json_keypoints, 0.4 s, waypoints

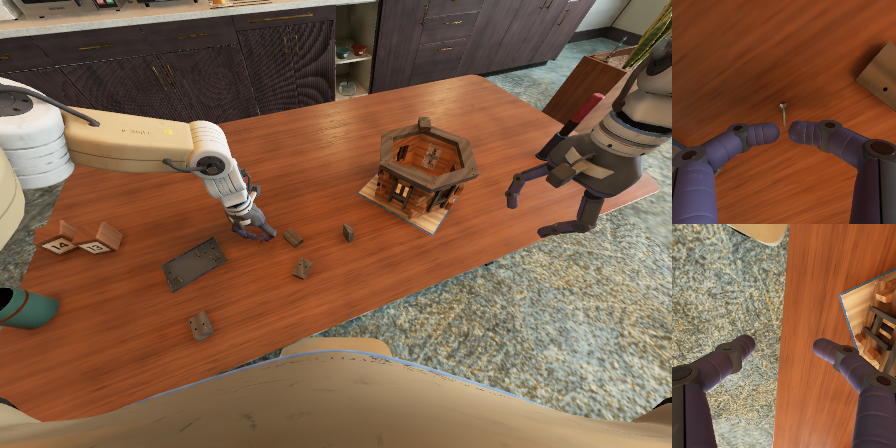R 330 -340 261, 0 0 -100, 92 39 0, 49, tips 0 -33 146, 0 32 146. L 423 220 26, 0 0 -100, -16 -99 0, 6, tips 0 12 130, 0 -11 130. Base. Head 0 55. Camera 96 -1 575, 57 0 -82, 0 -100 0
{"right": {"points": [330.4, -340.3, 380.9, 298.9, -353.3, 260.9, 361.9, -326.4, 261.0], "thumb": [0.0, -32.7, 145.9], "index": [0.0, 32.5, 146.1]}, "left": {"points": [423.0, 220.7, 146.3, 421.3, 207.6, 26.3, 425.4, 233.2, 26.2], "thumb": [0.0, 11.7, 129.6], "index": [0.0, -10.9, 130.2]}, "base": [0.0, 0.0, 0.000], "head": [0.000, 0.961]}

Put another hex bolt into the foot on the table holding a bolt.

{"right": {"points": [330.3, -340.2, 381.0, 298.8, -353.4, 260.9, 362.1, -326.3, 261.1], "thumb": [0.0, -32.8, 145.9], "index": [0.0, 32.9, 146.1]}, "left": {"points": [425.9, 219.6, 116.0, 424.1, 207.5, -4.1, 427.8, 233.3, -3.9], "thumb": [0.0, 11.0, 129.5], "index": [0.0, -10.6, 130.1]}, "head": [0.001, 0.961]}
